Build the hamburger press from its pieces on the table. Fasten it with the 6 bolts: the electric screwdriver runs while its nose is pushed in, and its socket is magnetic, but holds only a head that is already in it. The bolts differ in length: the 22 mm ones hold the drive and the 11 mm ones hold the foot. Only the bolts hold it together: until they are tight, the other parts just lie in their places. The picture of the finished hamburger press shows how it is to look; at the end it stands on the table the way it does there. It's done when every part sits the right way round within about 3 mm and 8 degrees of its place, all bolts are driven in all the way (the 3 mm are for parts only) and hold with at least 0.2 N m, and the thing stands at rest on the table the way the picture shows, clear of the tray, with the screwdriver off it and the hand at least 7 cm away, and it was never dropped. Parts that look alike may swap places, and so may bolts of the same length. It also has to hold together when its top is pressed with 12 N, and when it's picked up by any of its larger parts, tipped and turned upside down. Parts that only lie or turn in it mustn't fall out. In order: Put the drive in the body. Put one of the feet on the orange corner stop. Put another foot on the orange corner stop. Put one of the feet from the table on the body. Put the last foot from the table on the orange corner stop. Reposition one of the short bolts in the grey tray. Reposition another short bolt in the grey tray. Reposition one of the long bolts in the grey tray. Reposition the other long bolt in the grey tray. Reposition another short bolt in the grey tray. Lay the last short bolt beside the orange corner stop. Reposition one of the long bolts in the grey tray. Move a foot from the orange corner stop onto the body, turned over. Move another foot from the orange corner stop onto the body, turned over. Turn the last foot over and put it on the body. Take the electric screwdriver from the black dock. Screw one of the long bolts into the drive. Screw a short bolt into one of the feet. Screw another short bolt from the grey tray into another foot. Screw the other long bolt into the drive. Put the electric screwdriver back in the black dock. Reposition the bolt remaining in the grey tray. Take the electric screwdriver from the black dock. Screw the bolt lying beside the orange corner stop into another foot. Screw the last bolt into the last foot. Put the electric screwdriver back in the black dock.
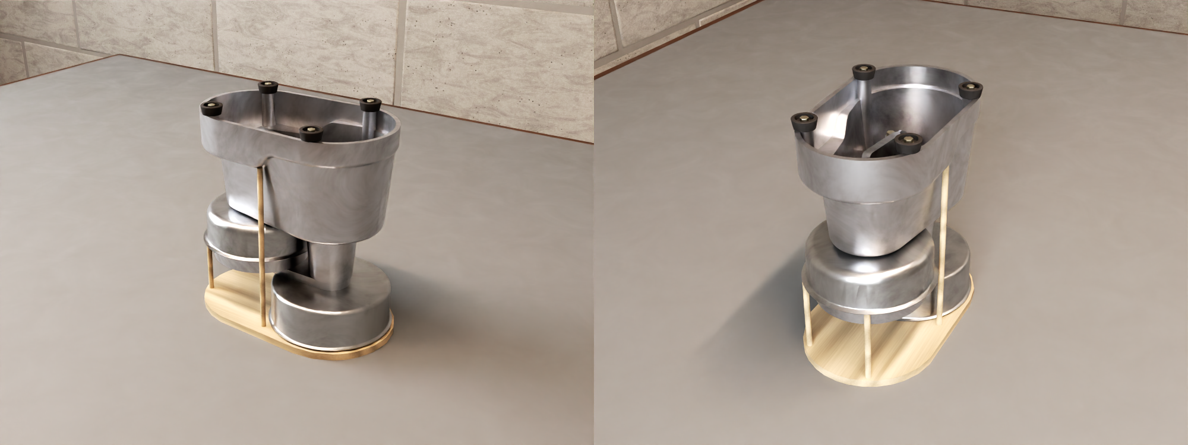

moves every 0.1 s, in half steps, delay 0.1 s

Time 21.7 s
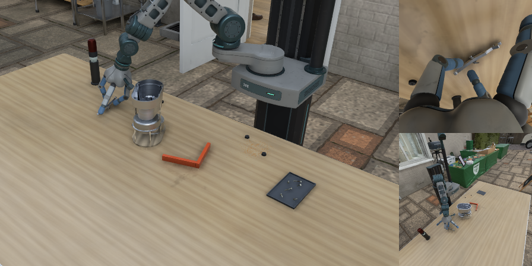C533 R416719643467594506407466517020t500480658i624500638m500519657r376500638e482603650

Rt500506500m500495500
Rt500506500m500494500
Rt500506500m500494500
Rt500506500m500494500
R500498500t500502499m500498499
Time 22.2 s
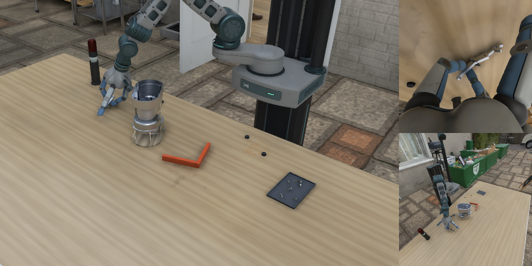C533 R415720643467594506407467517005t500488658i624500638m500513658r376500638e481604650

R500488500499500496500t500503498i498500502m500495497r502500502
R500476500498500490500i497500503r503500503
R498456498496500482500t500505498i496500504m500493497r504500504
R496442501495500477500i494500505r506500505e505494521
R496434501488500476500
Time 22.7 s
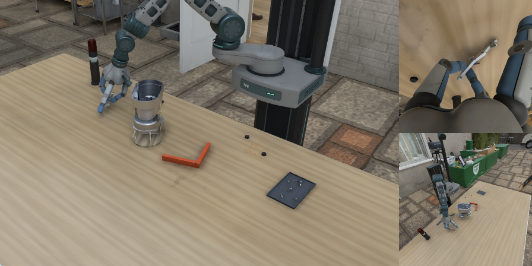C533 R415715643473596505405473518002t500490658i621500640m500511658r379500640e482602652

R500436502481500478500
R513444495470498478500i497500502r503500502
R526454486460496478500
R539464481458496487500
R546472477460498497500i499500501r501500501
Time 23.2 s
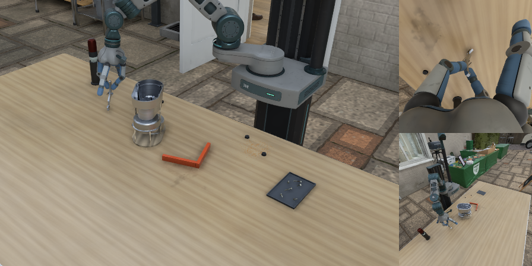C533 R418700640493599484402496519002t500491658i615500645m500511658r385500645e483600662

R553478470462498503500
R554482469462500505500
R554484469462500505500
R554482467462500505500
R553484470460500505500
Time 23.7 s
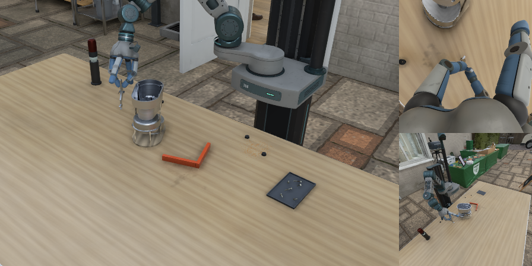C533 R431694632491588453402500518001t500491658i614500646m500511658r386500646e491594673

R547486473459500507500
R535488482461500507500
R520490489466500506500
R507494496478500503500
hold
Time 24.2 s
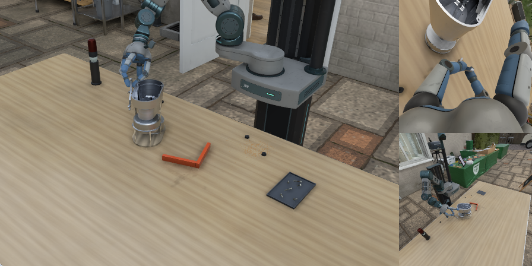C533 R441690625487568428402500518001t500491658i614500646m500511658r386500646e492595682

Rt500503499
hold
hold
hold
hold
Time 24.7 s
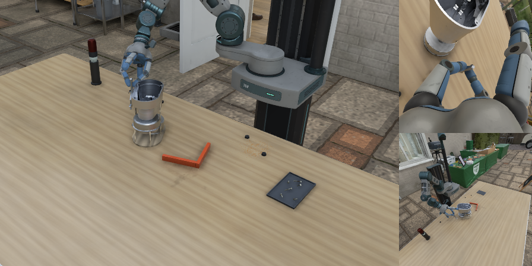C533 R441690625486565425402500518001t500491658i614500646m500511658r386500646e491596683

hold
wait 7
R500500500496500501500
R500500502492500502500
R500502502488500503500
R500504502486500501500
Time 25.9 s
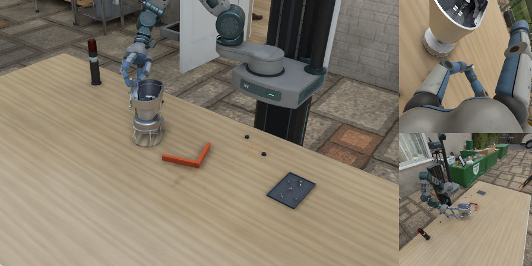C533 R441690625486562423402500518001t500491658i614500646m500511658r386500646e490597684

R500502500486500501500
R500500502486500503500
R500500502490500502500t500503498
hold
hold
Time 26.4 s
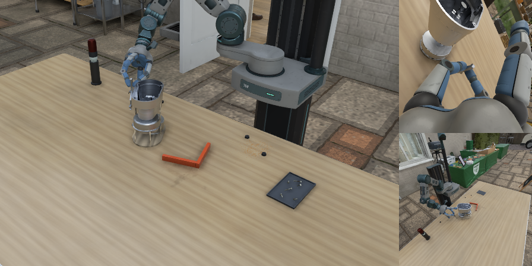C533 R441690625485553417402500518000t500491658i614500646m500510658r386500646e486602689

hold
R502500500
hold
hold
hold
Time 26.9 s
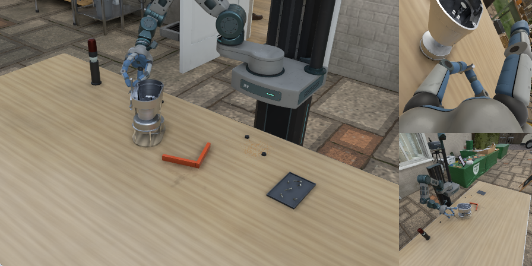C533 R441691625485553416402501518000t500491658i614500646m500510658r386500646e486602689

hold
hold
hold
hold
hold
Rt500506498m500490495
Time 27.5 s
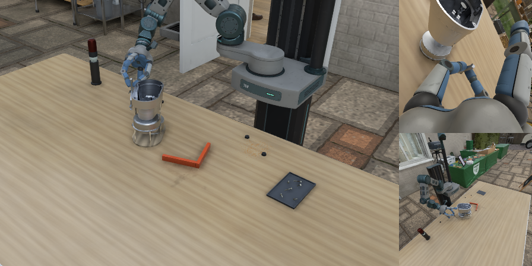C533 R441690625485553416402501518000t500491658i614500646m500510658r386500646e486602689

Rt500512494i498500501m500481489r502500501
Rt500518489i495500503m500472481r505500503
Rt500519487i493500505m500470478r507500505
Rt500519487i493500505m500470478r507500505
Ri493500504r507500504
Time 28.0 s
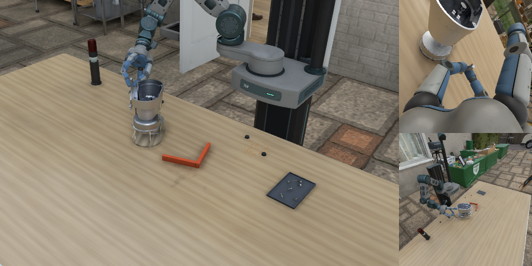C533 R441690625485553416402501518000t500493657i609500650m500509657r391500650e486602689

Rt500519488i494500503m500470479r505500503
Rr504500502
Ri494500503r505500502
Rr504500502
Rr504500502
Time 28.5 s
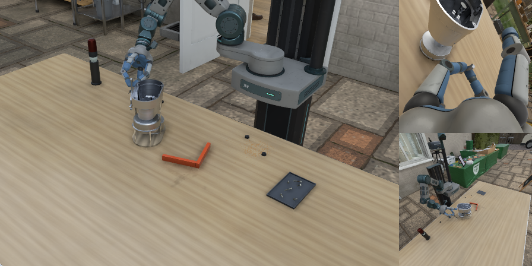C533 R441690625485553416402501518000t500492657i601500654m500509657r399500654e486602689

Rr503500501
hold
hold
Ri499500500
hold
hold
hold
hold
hold
hold
Rm500470478
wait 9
Rt500518489e504504507
hold
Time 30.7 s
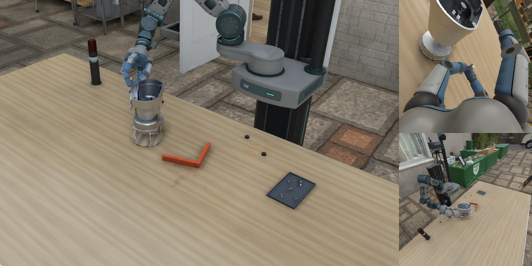C533 R441691625485553416402501518000t500492657i597500656m500509657r403500655e486602689

Re511510514
Re516514517
Re518516514
Re519516512
Re519518512
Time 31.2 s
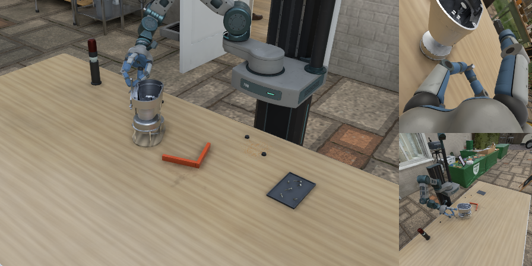C533 R441691625485553416402501518000t500492657i597500656m500509657r403500655e489605692

Re519520512
Re521520512
Re521524510
Re523524509
R500500500e523528509
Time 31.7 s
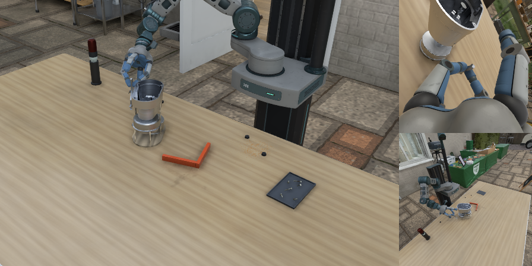C533 R441691625485553416402501518000t500492657i597500656m500509657r403500655e495610695

Re522528507
Re522528507
R500488500
R502470500504500499500e516488498
R502458491519496494500
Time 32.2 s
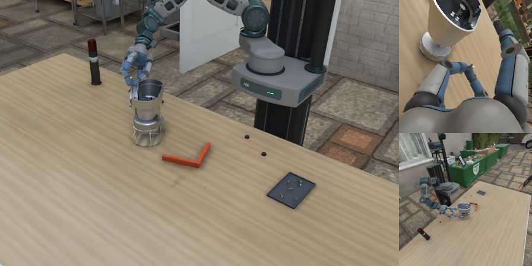C533 R441689625485553417402501518000t500492657i597500656m500509657r403500655e500616696

R502438483536492488500
R506428474554490484500
R509434467564490483500
R511442460569492486500
R515448458572492490500
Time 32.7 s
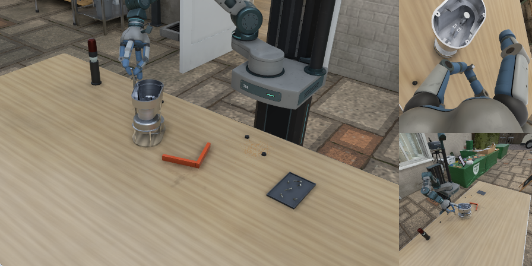C533 R443674620499583444401507512000t500492657i597500655m500509657r403500655e503602686

R518454453572492494500
R519458448573494498500e484510383
R521460448564494502500
R525464447550496503500
R526468451542496505500e473584401
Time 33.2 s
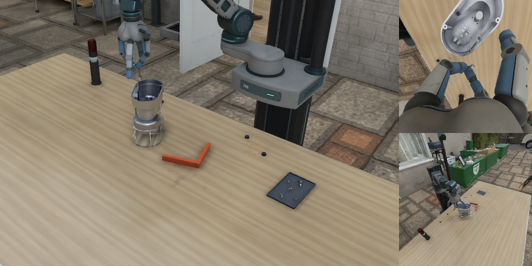C533 R448664609504600500401504510000t500492657i597500655m500509657r403500655e499601659

R530466442534496505500m500469478
R532460425
R539470417506500501500e502484428
R538496424504500501500
R526530443508500500500
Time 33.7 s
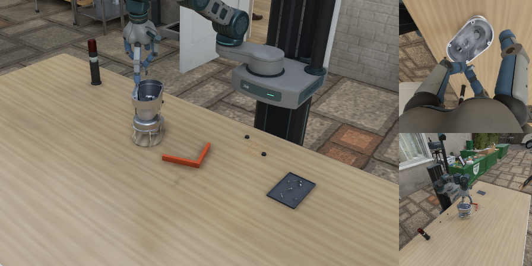C533 R457655592502598518400500509000t500492657i597500655m500509657r403500655e496610637

R512556471516500498500
R502566491522500499500e480542457
R500564500522500499500
R500554500518500498500
R502546502510500498500
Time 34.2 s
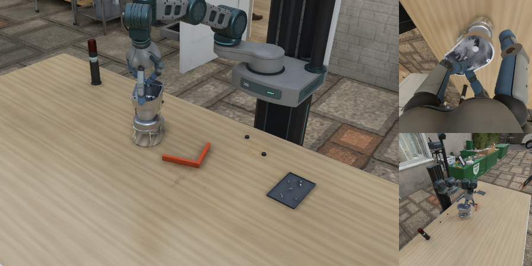C533 R459670587503594534400500509000t500492657i597500655m500509657r403500655e493618625

R502536500504498499500
R502530502
R502520500
R500510500
hold
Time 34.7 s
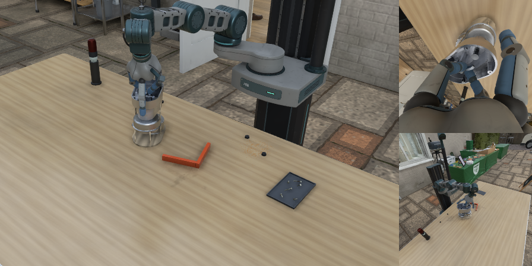C533 R459678587503593537400500508000t500492657i597500655m500509657r403500655e491625623

hold
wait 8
R500502500502502500500
R498506502
R498510500502500502500
R500510500502500502500
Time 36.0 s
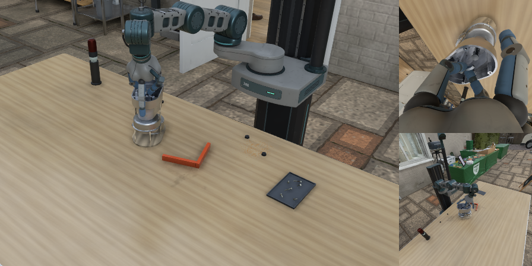C533 R459679587504593537400500509000t500492657i597500655m500509657r403500655e491625623

R502510500
R502510500
R500506500
hold
hold
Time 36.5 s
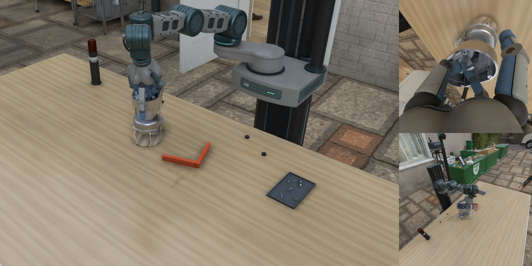C533 R459681587503592538400500509000t500492657i597500655m500509657r403500655e491628622

R500500500
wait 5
R500502500m500469477
R500504500
R500508500500498498500
R500510500
R500510502500500500500
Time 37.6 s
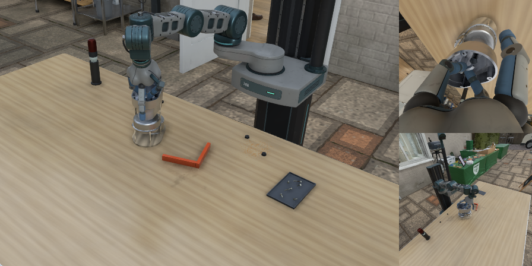C533 R459682587503592538400500508000t500492657i597500655m500509657r403500655e491628622

R500508500
R500506500
R500506500
R500504500
R500502500
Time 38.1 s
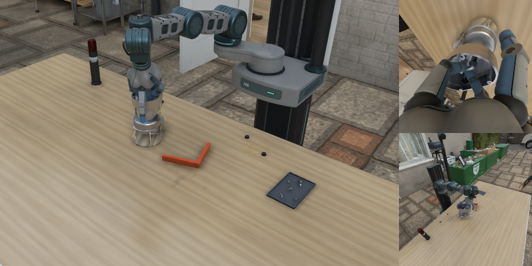C533 R459684587503592538400500508000t500492657i597500655m500509657r403500655e490630622

hold
hold
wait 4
Rt500517490m500471479
Rt500508495m500485491
Rt500499500m500501500
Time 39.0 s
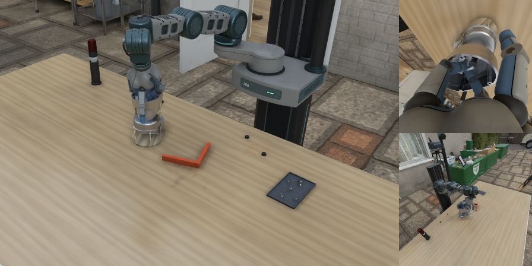C533 R459685587503592538400500508000t500492657i597500655m500509657r403500655e490630622

Rt500498500m500502500
Rt500496500m500504500
hold
Rt500497500i503500498r497500498
Rt500497500
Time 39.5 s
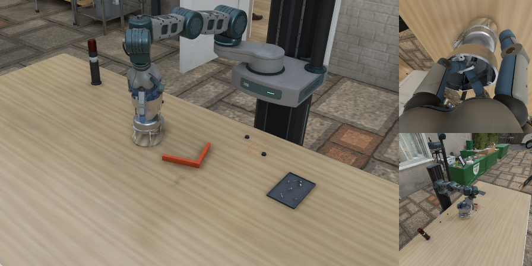C533 R459685587503592538400500508005t500489657i597500655m500512657r403500655e490630622

Ri503500499r497500499
Rt500496501m500502500
hold
hold
Rt500496502m500503501
hold
Rt500495502
Rm500504502
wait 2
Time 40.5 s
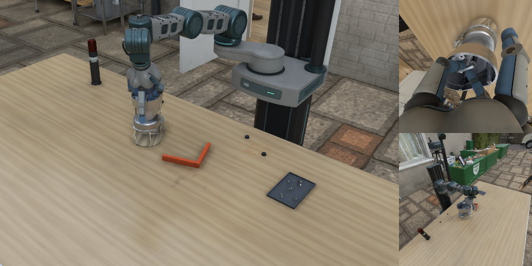C533 R459684587504592538400500508007t500487657i601500654m500513657r399500654e490630622

hold
Rt500495502
Rm500504501
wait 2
R502500500m500505502
R502492498
R501482496t500495502
R501472496498500500500m500500501
R500464498494500501500t500502499i509500495m500498499r491500495
R500460500482500502500t500504499i515500491m500497499r486500491
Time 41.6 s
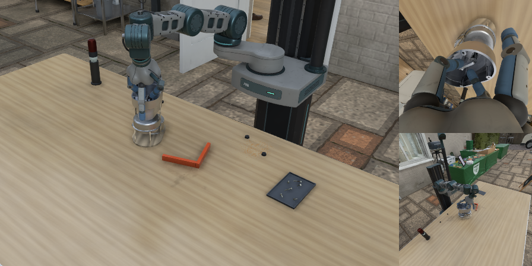C533 R459680587503593537400500508016t500482659i601500654m500517659r399500654e491627622

R500460502467500501500i517500489r486500491
R499460506460500503500i514500490r487500491
R499462506458500503500i509500492r491500493
R502470502466500502500i506500495r492500494
R502478502475500499500
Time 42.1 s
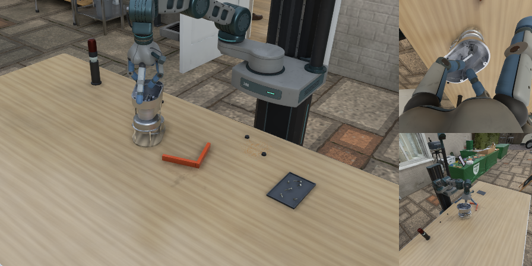C533 R459670586500600508400500508009t500486658i621500641m500514658r380500642e495616636

R500490500487500499500i502500498r497500497
hold
hold
hold
R500500502
hold
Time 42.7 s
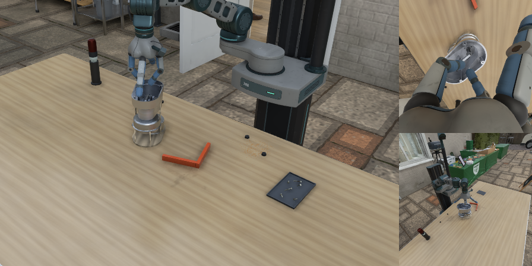C533 R459668586501600500400501508009t500486658i624500639m500514658r376500638e497612642

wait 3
Rt500498501m500502501
Rt500482506m500518506
Rt500455508m500546508
Rt500442503m500567501
Rt500445495m500562494
Rt500462492
